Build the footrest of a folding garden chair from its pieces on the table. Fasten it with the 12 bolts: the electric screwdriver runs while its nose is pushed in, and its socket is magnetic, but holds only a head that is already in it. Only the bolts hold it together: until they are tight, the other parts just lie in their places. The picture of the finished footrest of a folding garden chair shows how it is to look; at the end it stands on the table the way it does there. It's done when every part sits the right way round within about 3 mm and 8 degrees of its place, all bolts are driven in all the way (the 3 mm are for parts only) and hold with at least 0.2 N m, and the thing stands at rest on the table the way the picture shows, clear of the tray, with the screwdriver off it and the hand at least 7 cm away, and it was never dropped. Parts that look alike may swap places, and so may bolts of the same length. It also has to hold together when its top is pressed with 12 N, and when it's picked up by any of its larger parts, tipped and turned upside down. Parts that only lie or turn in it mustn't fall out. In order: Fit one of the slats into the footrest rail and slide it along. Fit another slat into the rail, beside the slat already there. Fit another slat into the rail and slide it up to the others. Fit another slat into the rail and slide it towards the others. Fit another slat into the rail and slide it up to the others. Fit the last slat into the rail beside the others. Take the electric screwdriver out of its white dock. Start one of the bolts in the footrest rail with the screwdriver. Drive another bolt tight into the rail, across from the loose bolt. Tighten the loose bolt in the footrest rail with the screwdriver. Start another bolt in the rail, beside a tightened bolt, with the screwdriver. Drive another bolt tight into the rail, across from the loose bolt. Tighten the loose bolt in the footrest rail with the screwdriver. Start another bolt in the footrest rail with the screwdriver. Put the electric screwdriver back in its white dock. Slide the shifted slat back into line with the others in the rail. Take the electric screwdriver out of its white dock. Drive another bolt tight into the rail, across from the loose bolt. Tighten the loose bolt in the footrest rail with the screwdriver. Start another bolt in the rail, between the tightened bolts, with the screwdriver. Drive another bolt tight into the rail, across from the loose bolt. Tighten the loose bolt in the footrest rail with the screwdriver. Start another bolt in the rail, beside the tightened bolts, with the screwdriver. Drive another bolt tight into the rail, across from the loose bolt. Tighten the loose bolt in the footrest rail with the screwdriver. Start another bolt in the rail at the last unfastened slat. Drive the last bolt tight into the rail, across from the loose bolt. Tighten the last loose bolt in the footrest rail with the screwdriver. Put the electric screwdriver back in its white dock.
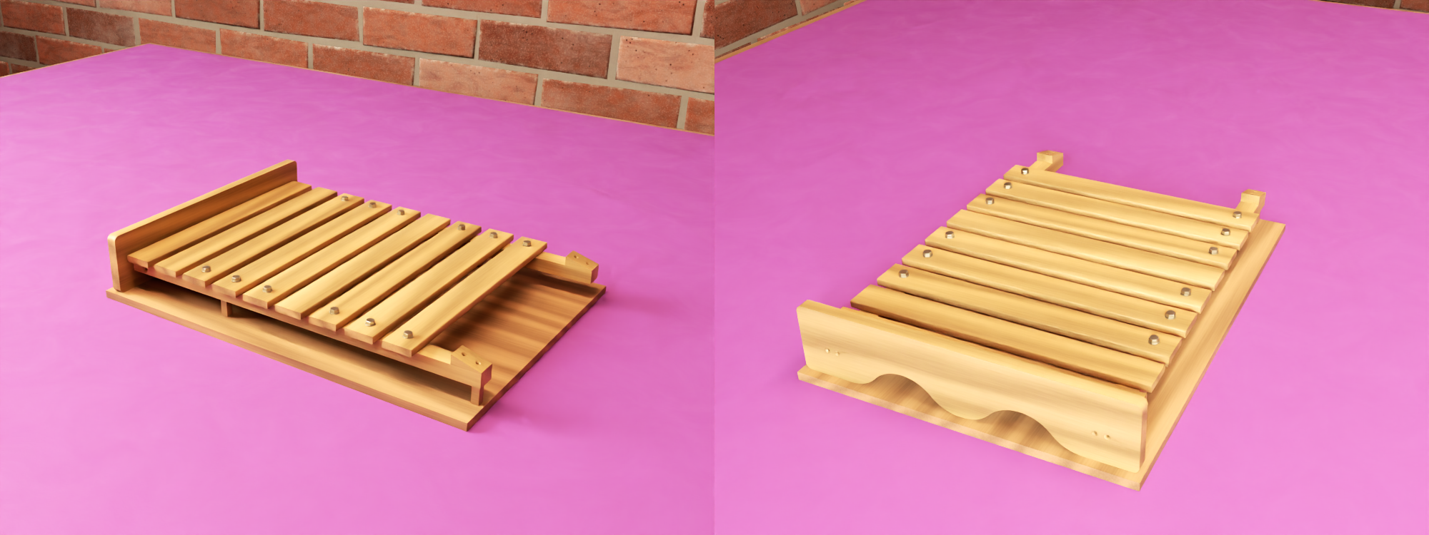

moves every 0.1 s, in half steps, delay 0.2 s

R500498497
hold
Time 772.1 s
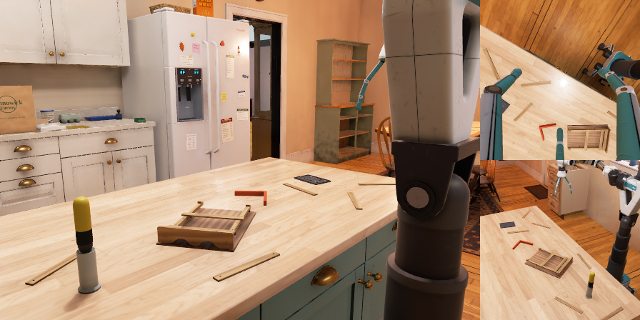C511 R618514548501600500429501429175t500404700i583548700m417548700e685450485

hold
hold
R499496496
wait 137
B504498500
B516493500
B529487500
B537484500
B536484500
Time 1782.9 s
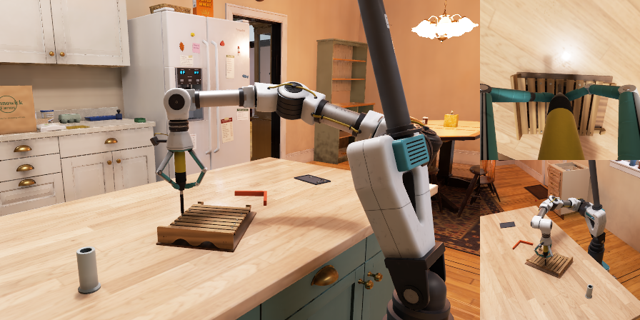C511 R452580530500600500566500575020t500483666i516508666m487507666e540507546

hold
hold
hold
hold
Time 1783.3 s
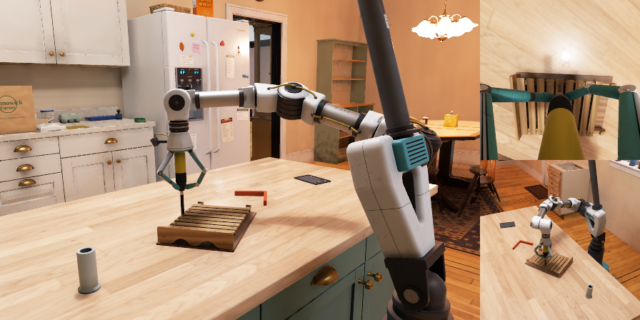C511 R452580530500600500566500575020t500483666i516508666m487507666e540507546

hold
hold
hold
hold
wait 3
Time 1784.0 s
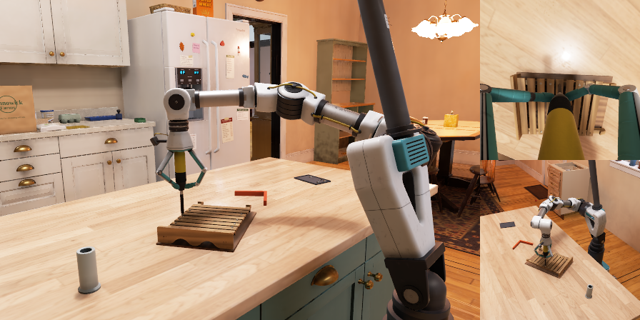C511 R452580530500600500566500575020t500483666i516508666m487507666e540507546

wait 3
R502496499
hold
R503498497
hold
R506498498
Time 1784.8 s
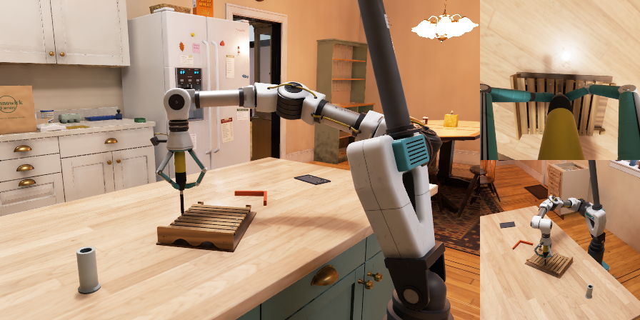C511 R452580530500600500566500575020t500483666i516508666m487507666e540507546

R506498498
hold
R503498497
Ri473483476
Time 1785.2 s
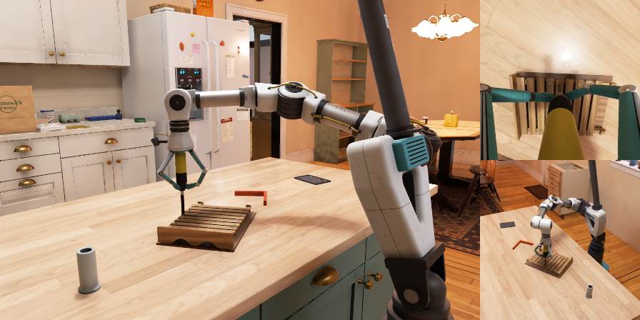C511 R453580530500600500566500575020t500483666i516507666m487507666e541507546

R500498497
R500498497i473482475
R500498497
R500498497
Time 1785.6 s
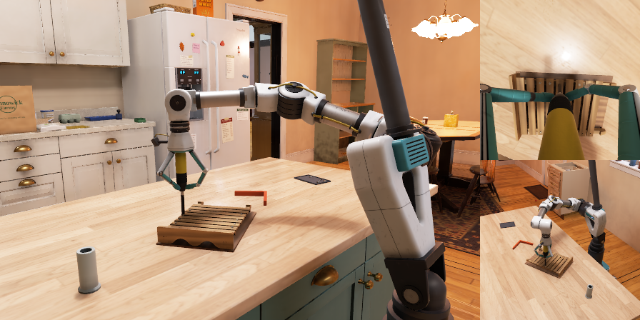C511 R453580530500600500566500575020t500483666i516507666m487507666e541507546

R500498497
hold
hold
hold
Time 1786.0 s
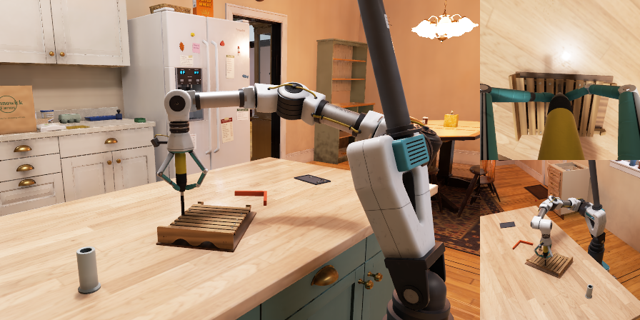C511 R453581530500600500566500575020t500483666i516507666m487507666e541507546

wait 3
R502496499
hold
R500498500
hold
R502500499
hold
hold
R502498499
